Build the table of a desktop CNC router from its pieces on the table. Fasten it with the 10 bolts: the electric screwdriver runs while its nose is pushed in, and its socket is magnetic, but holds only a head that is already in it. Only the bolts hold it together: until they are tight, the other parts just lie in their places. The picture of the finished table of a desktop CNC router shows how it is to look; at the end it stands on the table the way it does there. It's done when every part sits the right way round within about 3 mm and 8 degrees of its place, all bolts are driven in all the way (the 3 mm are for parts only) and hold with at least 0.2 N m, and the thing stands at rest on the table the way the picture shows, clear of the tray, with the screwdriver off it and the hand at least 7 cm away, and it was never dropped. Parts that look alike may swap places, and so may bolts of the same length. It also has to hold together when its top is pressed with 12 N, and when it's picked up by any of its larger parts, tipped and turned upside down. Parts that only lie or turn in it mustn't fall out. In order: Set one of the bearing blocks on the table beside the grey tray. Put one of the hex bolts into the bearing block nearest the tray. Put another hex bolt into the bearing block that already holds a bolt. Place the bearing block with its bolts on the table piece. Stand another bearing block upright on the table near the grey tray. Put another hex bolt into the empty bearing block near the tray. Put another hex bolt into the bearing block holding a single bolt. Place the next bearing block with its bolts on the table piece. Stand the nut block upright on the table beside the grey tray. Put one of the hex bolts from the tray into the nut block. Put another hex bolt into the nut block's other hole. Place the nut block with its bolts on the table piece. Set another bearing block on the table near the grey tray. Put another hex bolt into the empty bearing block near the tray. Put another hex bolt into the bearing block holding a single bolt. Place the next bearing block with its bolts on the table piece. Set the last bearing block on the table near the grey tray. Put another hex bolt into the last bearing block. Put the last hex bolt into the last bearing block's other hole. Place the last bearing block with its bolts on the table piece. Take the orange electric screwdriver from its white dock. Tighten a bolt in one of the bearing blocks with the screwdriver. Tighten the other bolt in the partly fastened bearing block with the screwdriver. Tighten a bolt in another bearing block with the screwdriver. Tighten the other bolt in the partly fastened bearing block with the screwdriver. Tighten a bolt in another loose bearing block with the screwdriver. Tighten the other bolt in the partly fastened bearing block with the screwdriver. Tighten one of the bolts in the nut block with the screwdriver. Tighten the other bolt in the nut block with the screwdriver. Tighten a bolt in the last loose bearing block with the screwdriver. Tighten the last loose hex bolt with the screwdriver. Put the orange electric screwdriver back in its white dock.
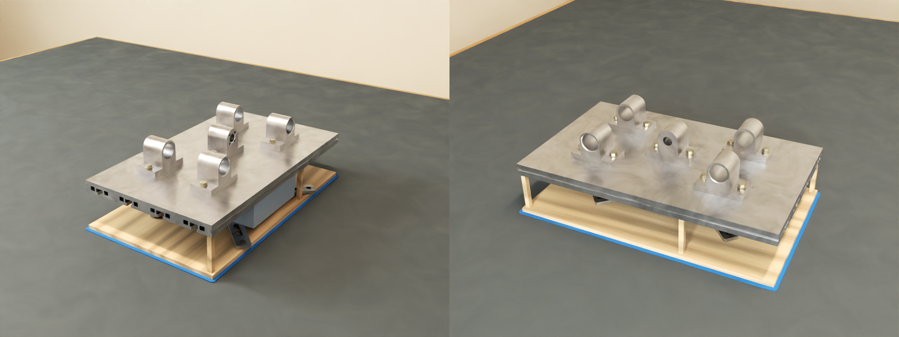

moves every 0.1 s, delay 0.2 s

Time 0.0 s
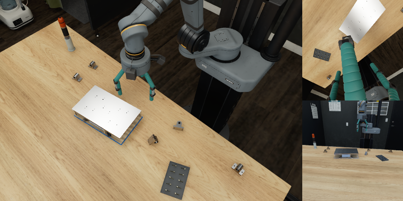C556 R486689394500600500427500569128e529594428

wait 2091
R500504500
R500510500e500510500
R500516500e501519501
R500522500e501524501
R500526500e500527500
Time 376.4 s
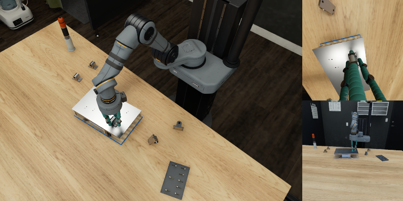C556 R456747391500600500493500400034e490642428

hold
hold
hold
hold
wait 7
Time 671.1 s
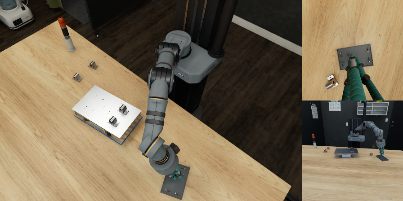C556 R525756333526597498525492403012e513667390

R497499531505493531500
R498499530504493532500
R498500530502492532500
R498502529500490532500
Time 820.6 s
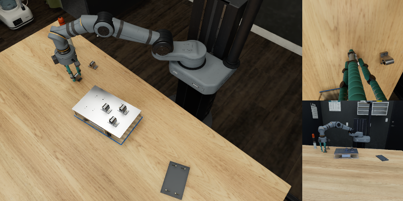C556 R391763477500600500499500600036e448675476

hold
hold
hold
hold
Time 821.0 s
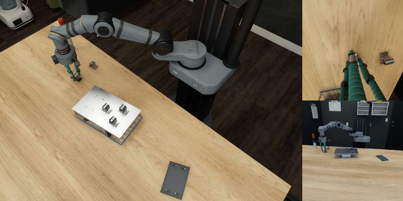C556 R391763477500600500499500600034e448675476

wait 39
R500498500
R500495500
R500489500
R501481500
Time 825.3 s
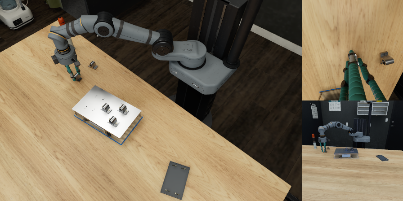C556 R391763477500600500499500600034e448675476

R504469498
R507461494500501500500
R512458488500502499500
R518461482
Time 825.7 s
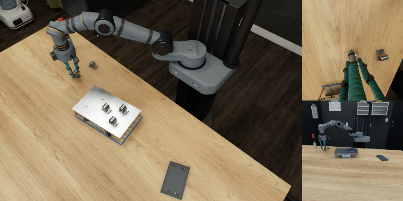C556 R392752476499600500499500600034e451668475

R526471475500501499500e523468490
R533481468500502499500
R536487466500502499500
R537491465500502499500
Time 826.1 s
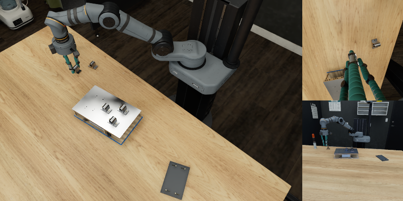C556 R400738467499600500502500600034e461655470

R536492464
R535493465500502499500
R535495465
R536496464500502499500
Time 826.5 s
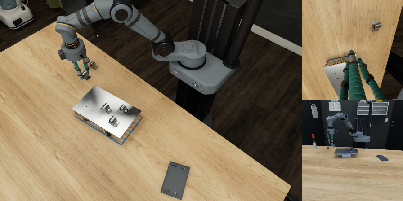C556 R416733451499600500505500600034e474644463

R536496464500502499500
R535497463500502499500
R534499464500502499500
R534500465500502499500
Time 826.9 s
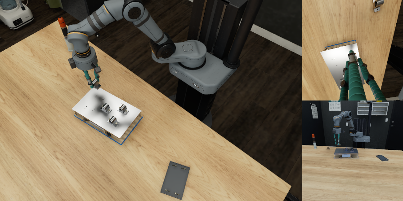C556 R431732435499600501508499600034e485639455

R534500466500502499500
R535500465499503499500e517496488
R535501465
R534501466500502500500
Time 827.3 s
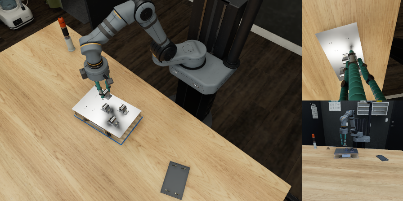C556 R446732420500600501511499599034e493636448

R534501465500502500500
R535502464500502499500
R536502465500502499500
R535502467500502500500
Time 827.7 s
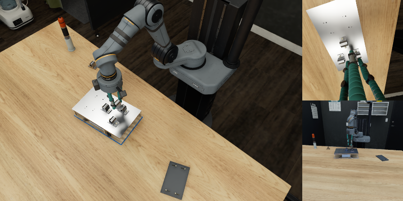C556 R461732404500600501515499599034e501635441

R534503466499502500500
R534505465499502499500
R533507465500502499500
R533509466500502500500
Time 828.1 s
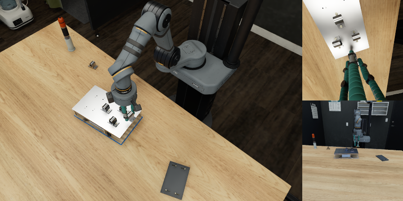C556 R476734389500600501518499598034e507635431

R533511466
R533514467499501500500
R528521471499502500500
R522530476
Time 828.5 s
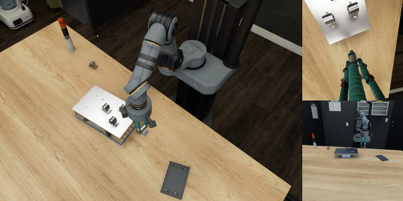C556 R490738373500600501520499598034e512638419

R515537484
R509539491499501499500
R504533496
R502523498
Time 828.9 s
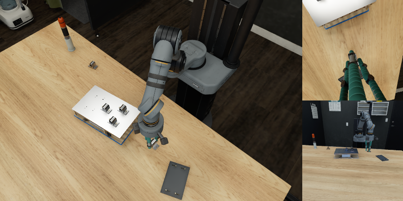C556 R499750364500600501522499598034e514642409

R502513500
R501506501
R500502501
hold
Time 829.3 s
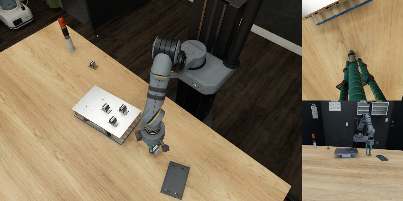C556 R501761363501600501523499597034e513646403

hold
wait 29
R500501500
R501503499500501501500
R501504499
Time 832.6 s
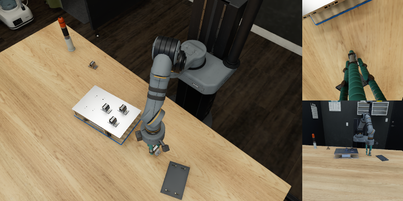C556 R500762363501600500523499597034e513646403

R501504499
R500503499
R500503500
R501503500
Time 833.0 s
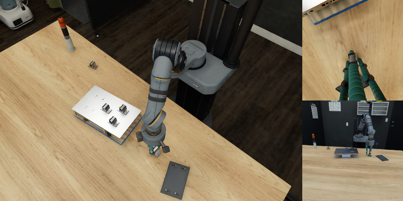C556 R501763363500600501524499597034e513647402

R500500500
hold
hold
hold
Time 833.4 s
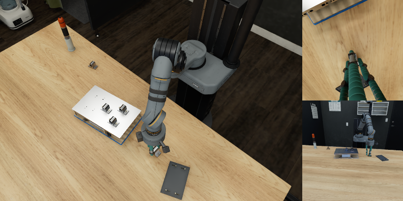C556 R501763363500600500524500597034e513647402

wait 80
R500500500500500500515
R500500500500500500506
hold
hold
R500499500500500500508
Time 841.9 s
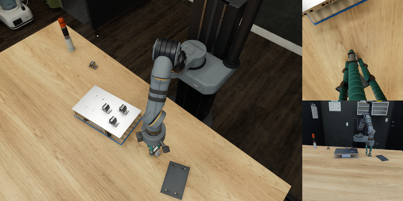C556 R501763363500600500524500597041e513647402

hold
hold
hold
hold
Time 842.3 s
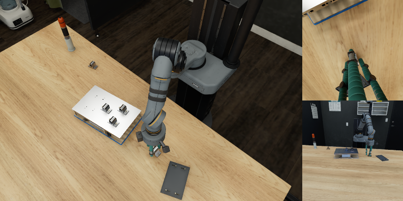C556 R501763363500600500524500597047e513647402

R500499499
R500496499
R500490500
R502483499501499500500
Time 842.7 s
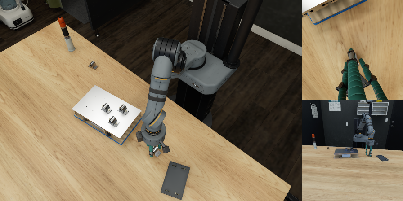C556 R501763363500600501524500597048e513647402

R507475495502497501500
R515474489503494502500
R525483481505489503500
R533493474507485503469
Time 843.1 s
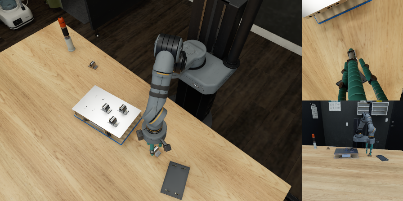C556 R503754361499600502521498598048e517644404

R537501471509483504500
R536507473509483504500
R531515477507486503500
R523520482505490502500
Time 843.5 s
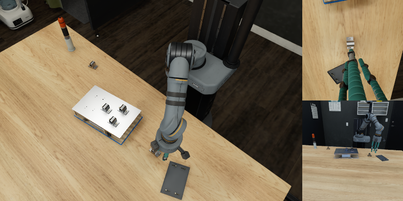C556 R517751350493599512499488599034e529650390

R512520490503494501500
R504515497
R501509500
R500504501
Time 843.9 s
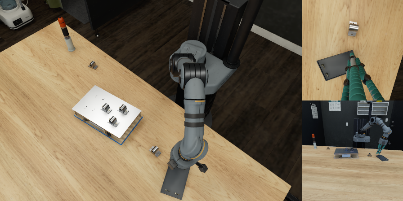C556 R525759343488597519486480597017e535658381

R500502500
hold
hold
hold
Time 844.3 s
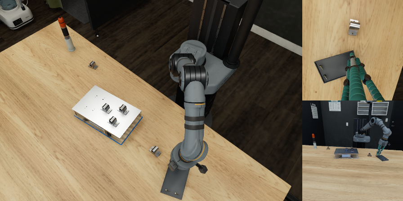C556 R525761344488598518486480597017e535659381

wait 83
R500501500500499500500
R499503499
R499505498500499499500
R498505497
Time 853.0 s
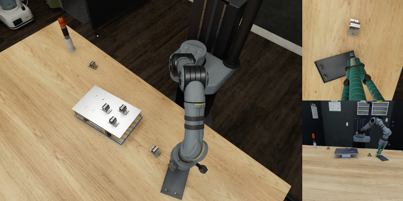C556 R525761344488598518485481597017e535659381

R498505497
R500504499
R501503500500500500497
R501502500
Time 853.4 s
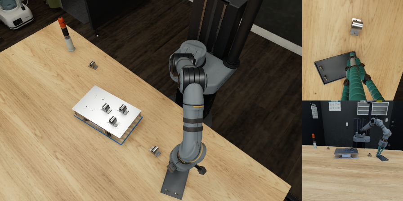C556 R524764343489598518485481597017e534660380

hold
hold
R500501500500500500496
hold
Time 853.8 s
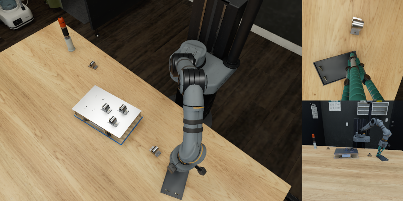C556 R525764343489598518485481597014e534661379

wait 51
R500500500
R499498497
R498496494
R498498493
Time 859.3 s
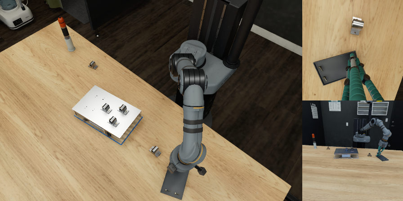C556 R525764342489598518485480597012e534661379

R498502494
R498504495
R499502498
hold
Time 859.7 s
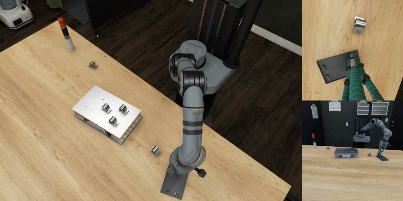C556 R524764340489598518485480597012e534663378

hold
hold
hold
hold
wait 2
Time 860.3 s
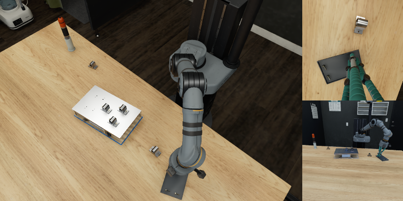C556 R524764340489598518485481597012e534663378

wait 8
R500500500500500500505
hold
hold
hold
R499500500
R499499500
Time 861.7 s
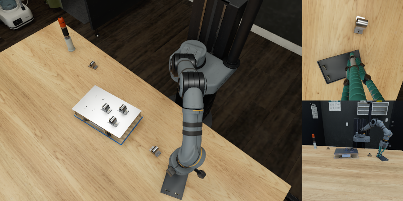C556 R524764340489598518485481597017e534663378

R499498500
R500495500500500504500
R501493500501500509500
R504494501503499516500
R504495500504499523500
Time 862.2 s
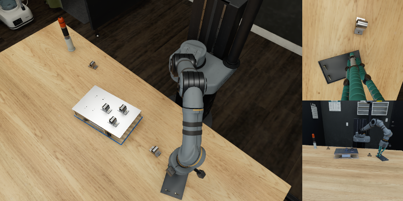C556 R523763340485597518486480597017e537662378

R504496499503499524500
R504497498501498522500
R503499499500498516500
R503500499500499509500
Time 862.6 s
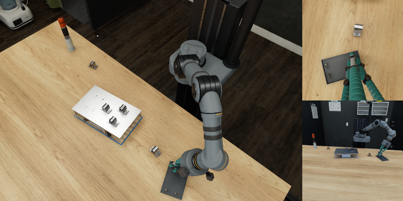C556 R525761340456587522492472596017e552667373

R501501500501499504500
hold
R500500500
hold
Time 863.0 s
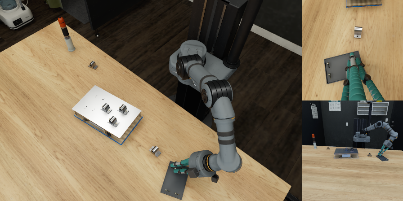C556 R526761339446581522494470595017e556669372

hold
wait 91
R500502500499502500500
R499505501499505501500
R498506501500505501500
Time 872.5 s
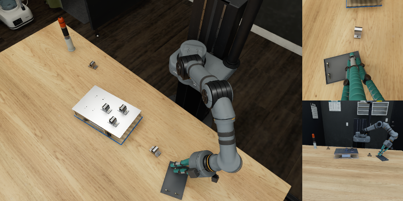C556 R526761339446581522494470595017e556670372

R499505500500505500500
R499504501
R500504500500501500497
R500504500
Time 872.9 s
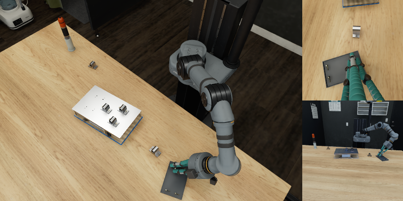C556 R525763339447581526501471596017e556672370

hold
R500501500
R500502500500500500496
hold
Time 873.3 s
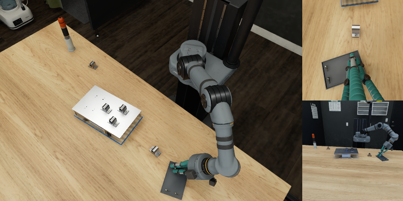C556 R525764340447581526502470596014e556673370

hold
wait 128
R500500500
R500499500
R499493500499500499500
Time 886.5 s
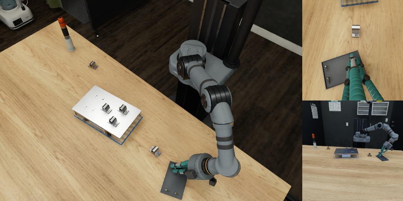C556 R525764340447581526502470595012e556673370

R499485501498500498500
R496475503495501494500
R493464504491502488500
R489457508487503483500
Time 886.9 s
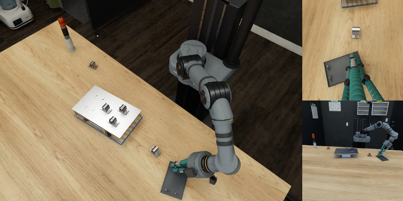C556 R525760340449583524501473596012e555670371

R486456513485504479500
R482461518484505475500
R476469523483505473500
R471481526484505473500
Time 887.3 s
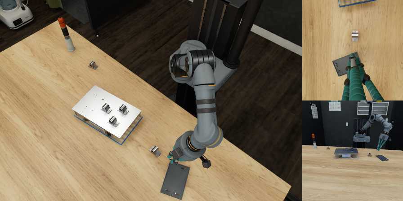C556 R519740345478598503502497600012e535644397

R470492527485505475500
R471502526486505476500
R473511524488504477500
R476520520489504477500
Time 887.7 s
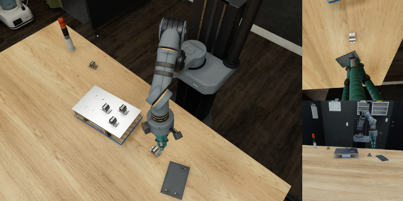C556 R507735357514597480512519598012e514637421

R481529516489504478500
R485536513489503479500
R487541512489503480500
R491539508491503484500
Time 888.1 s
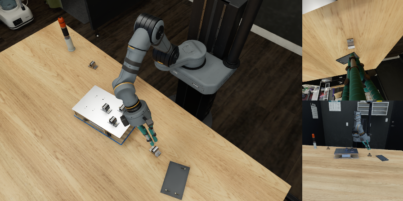C556 R498747365542583463524528593012e492644426

R496530503495502491500
R500519500498501496500
R501510499
R500505500
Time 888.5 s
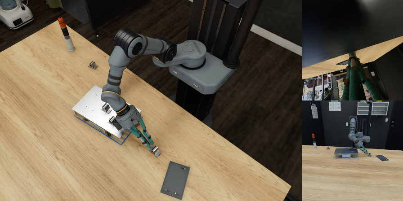C556 R496759367553572455532532589012e479655423

hold
hold
hold
hold
hold
